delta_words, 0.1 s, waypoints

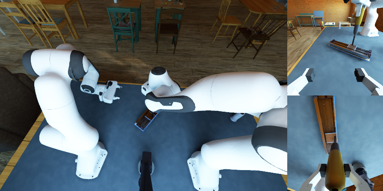R 70 674 429, 0 100 0, 71 0 -70, 34. L -191 769 586, 98 15 -9, -9 0 -100, 80. Camera 904, 0 81 59, 100 0 0

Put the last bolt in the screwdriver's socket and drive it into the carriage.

R right 1 down 3 tipaway 0 close 34 L right 0 tipaway 0
